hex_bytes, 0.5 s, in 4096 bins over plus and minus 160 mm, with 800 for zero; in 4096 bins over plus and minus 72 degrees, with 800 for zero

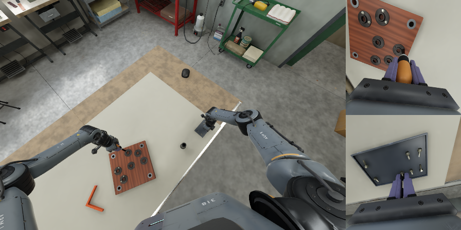R 312 1007 251, 14 98 -14, 72 0 69, 9. L -397 859 85, 7 99 -13, -49 15 86, 31. Base. Camera 1025, 0 93 36, 100 0 0

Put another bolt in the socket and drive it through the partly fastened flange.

800800800800800800E5F7EF6F281F7198047FDFF2800800800
